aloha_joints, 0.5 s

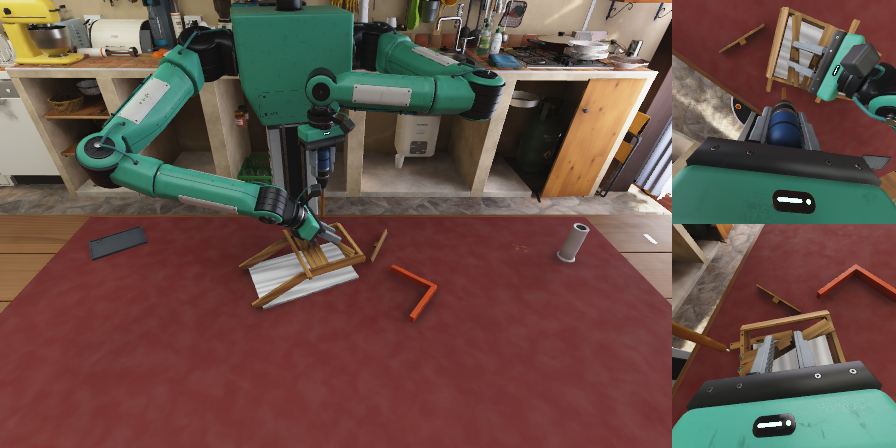R joints 64 36 -96 106 -85 34 -45, 464 22 101, -10 74 -66, 99 15 1, 30. L joints 84 22 -87 126 -95 94 121, 383 13 261, 0 -1 -100, 29 -96 1, 36. Torso joints 688. Base. Camera 1194 -165 700, -77 21 -60, 25 97 1
[1.460, 0.376, -1.522, 2.191, -1.655, 1.637, 2.108, 0.33, 1.112, 0.635, -1.674, 1.853, -1.485, 0.595, -0.778, 0.27, 0.688, 0.000, 0.000, 0.000]

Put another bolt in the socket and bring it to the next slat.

[1.456, 0.384, -1.523, 2.188, -1.658, 1.634, 2.096, 0.00, 1.110, 0.629, -1.681, 1.844, -1.484, 0.603, -0.774, 0.27, 0.688, 0.000, 0.000, 0.000]
